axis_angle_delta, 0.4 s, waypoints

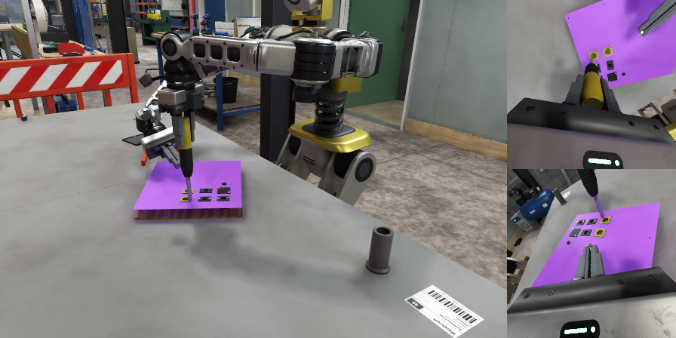R 466 -36 78, -8 92 -38, 98 0 -22, 2. L 501 112 197, 0 0 -100, -86 -50 0, 30. Base. Camera 836 921 485, -50 -77 -39, -84 55 0

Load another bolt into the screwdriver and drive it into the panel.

right position: 0.3 1.1 0.0; rotation: 0.92 -0.40 -0.05 1.6; gripper: 0.0
left position: 0.0 0.0 -0.4; rotation: -0.87 -0.02 -0.49 0.2; gripper: 2.0
base: 0.0 0.0 0.0
